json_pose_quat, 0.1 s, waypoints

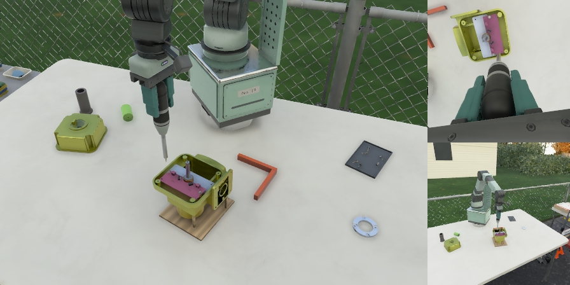R 343 349 359, 0 0 -100, 87 49 0, 36. Camera 514 995 810, -32 -69 -65, -91 42 0
{"arm": {"position": [0.343, 0.349, 0.359], "rotation": [0.002, 0.503, 0.864, -0.001], "gripper": 0.036}}

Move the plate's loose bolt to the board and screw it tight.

{"arm": {"position": [0.345, 0.348, 0.349], "rotation": [0.001, 0.546, 0.838, -0.001], "gripper": 0.000}}
